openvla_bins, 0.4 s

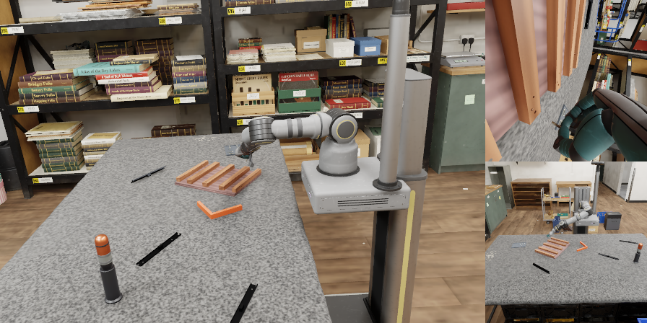R 21 -16 1896, 41 33 85, -87 -13 47, 0, tips 14 33 90, 16 44 92, 5 37 58. Base. Camera 743, -6 -93 -36

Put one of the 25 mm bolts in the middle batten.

127 139 130 128 128 128 0 128 128 128 128 128 128 128 128 128 128 128 128
